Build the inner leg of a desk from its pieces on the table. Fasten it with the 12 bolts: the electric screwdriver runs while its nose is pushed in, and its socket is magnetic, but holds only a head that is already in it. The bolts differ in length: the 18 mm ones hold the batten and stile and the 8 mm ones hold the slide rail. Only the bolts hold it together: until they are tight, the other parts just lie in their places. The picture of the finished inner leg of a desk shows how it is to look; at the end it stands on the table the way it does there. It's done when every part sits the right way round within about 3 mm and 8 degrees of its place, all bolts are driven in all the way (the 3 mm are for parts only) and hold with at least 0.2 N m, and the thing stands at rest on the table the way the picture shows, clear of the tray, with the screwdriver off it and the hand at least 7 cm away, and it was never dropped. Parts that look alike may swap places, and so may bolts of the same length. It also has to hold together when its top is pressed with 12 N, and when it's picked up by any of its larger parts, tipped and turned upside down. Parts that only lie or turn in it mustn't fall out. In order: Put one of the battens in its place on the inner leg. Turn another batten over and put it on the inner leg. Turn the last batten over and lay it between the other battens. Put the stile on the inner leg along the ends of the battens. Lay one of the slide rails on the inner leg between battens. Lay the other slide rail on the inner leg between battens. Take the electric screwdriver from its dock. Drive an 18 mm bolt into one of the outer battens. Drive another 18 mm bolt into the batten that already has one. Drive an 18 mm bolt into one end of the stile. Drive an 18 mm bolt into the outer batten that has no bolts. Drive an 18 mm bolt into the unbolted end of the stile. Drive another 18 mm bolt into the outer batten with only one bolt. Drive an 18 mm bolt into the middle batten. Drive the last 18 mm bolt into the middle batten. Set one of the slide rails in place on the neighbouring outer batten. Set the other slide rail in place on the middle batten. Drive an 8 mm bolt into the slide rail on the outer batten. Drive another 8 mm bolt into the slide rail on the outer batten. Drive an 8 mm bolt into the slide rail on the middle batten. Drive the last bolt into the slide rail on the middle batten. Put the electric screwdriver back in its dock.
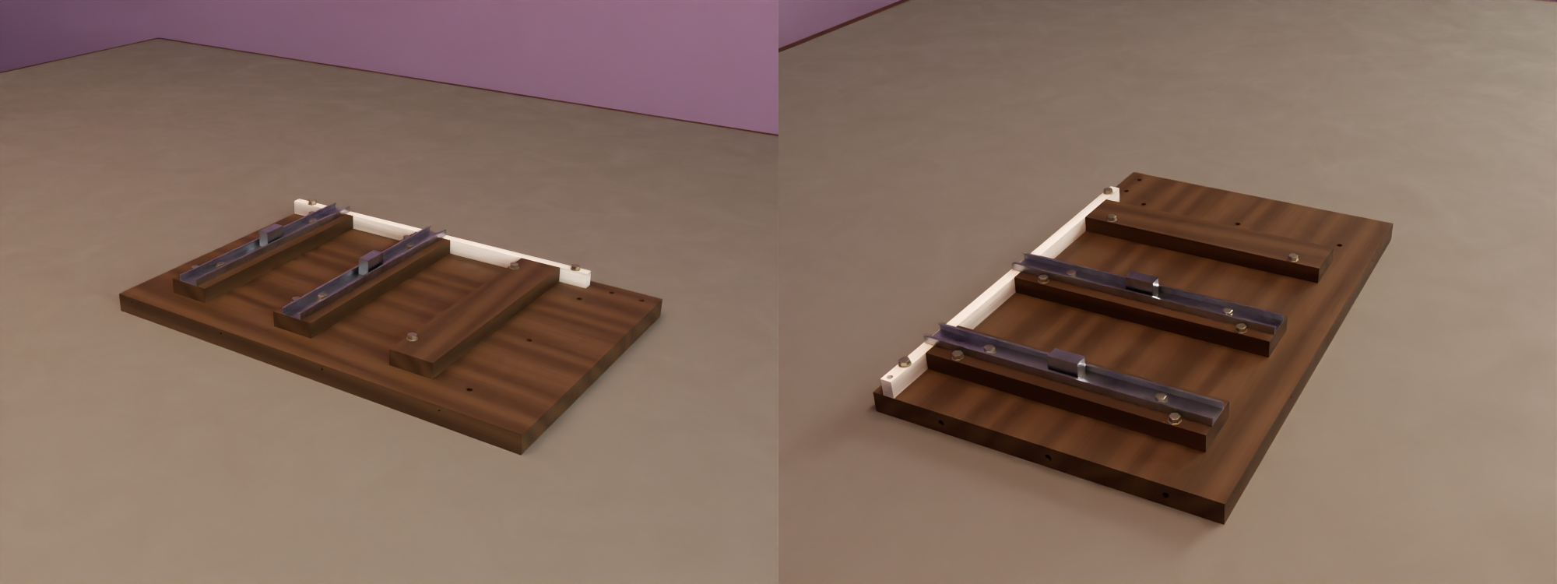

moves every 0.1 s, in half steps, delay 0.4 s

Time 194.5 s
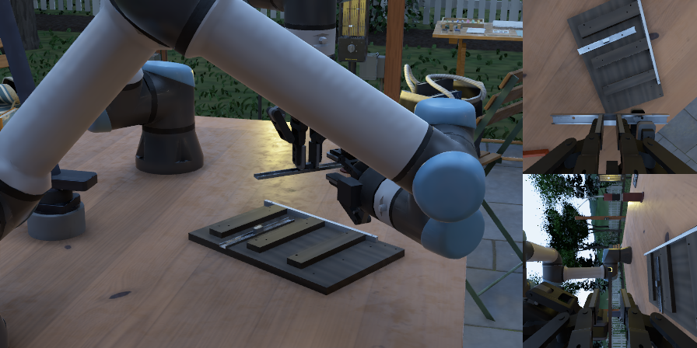C517 R533593560457500590500600500029 L521589557500600500590500544016

R522500430491500495500 L498514512500490500500
R512504425480500489500 L498546520500482500500
R497506427464500483500 L497574528500474500500
R479508426448500475500 L496590530500470500500
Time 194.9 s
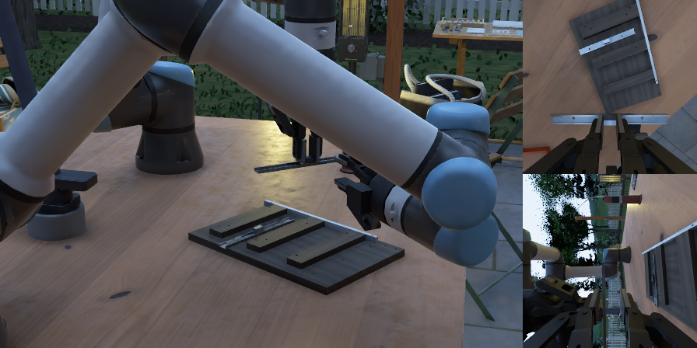C517 R536593553457500590500600500029 L521586557500600500589500545016

R465512424435500469500 L496592532499470498500
R460516421427500466500 L496584537499474498500
R459516420424500465500 L497570538500482500500
R459514420423500463500 L495552535500490500500
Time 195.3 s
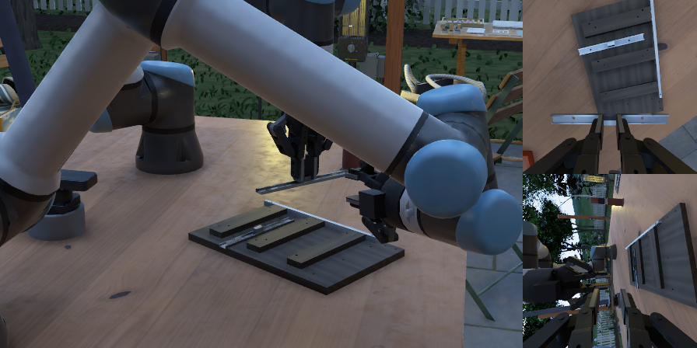C517 R537594537458521588509598481029 L521598561500600501582500558016

R460512417423500463500 L496536530500494500500
R461512419423500463500 L497518519
R462512423427500466500 L498508510
R467508434437500470500
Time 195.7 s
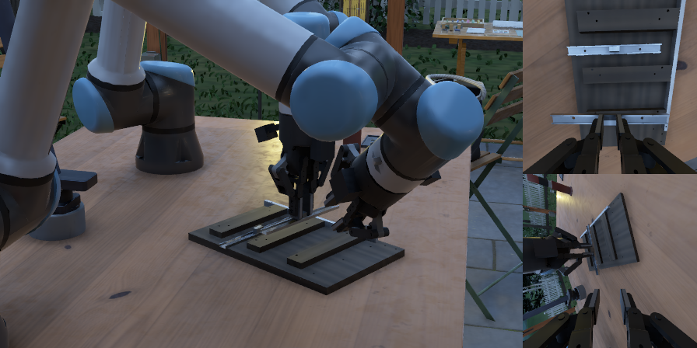C517 R529598519469570565530572437029 L520615569500600500571500571016

R473504446450500476500
R481502467468500486500
R491500484482500493500
hold
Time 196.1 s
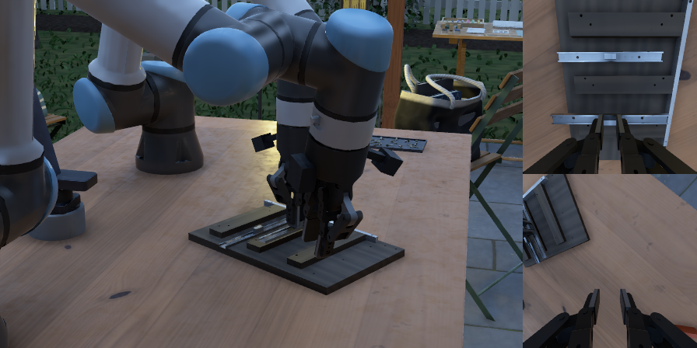C517 R521601502490597521542523412029 L519619573500600500569500572016

L500500500
hold
hold
hold
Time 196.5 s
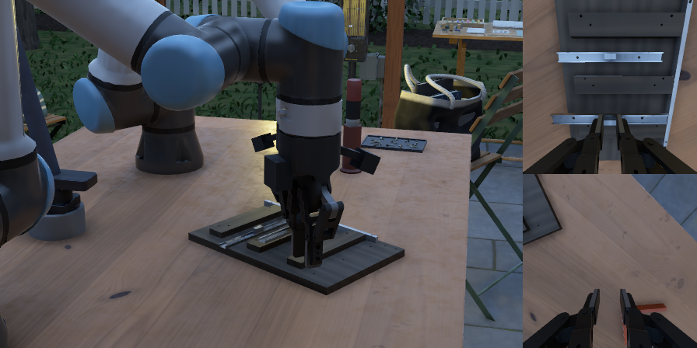C517 R518601495501600501543501410029 L519619573500600500569500572016

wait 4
L500502500
L500506500
L500512500
L500522500
L500530500
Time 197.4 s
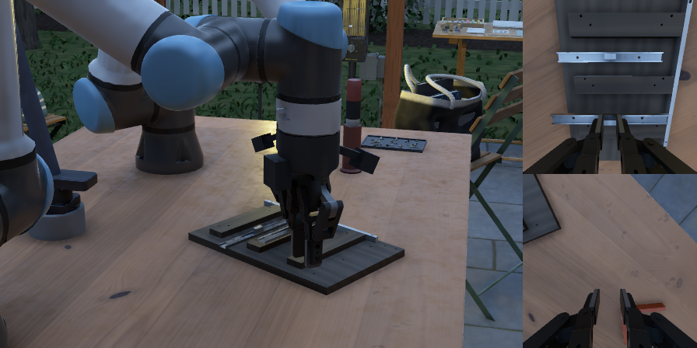C517 R518601496500600500543500410029 L519619573500600500569500572016

L500530500
L500526500
L499518498
L500512500
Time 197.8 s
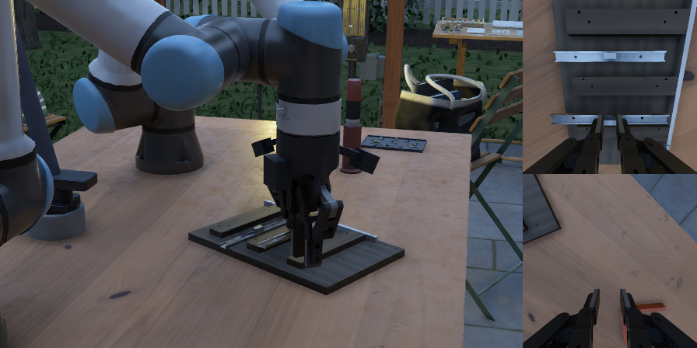C517 R518601496500600500543500410029 L519622573500600501569500572016

L500506500
L500504500
hold
hold
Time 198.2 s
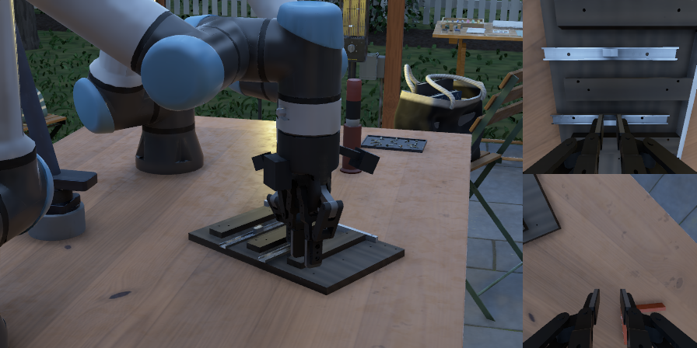C517 R518601496500600500543500410029 L519627572500600500569500572016

hold
hold
hold
L500504500500500500514
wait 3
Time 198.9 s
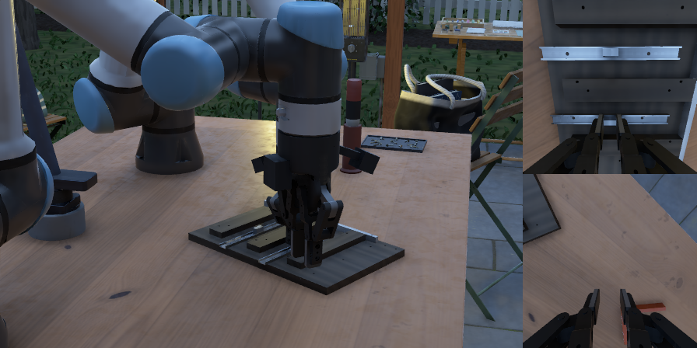C517 R518601496500600500543500410029 L519628572500600500569500572016

hold
hold
hold
hold
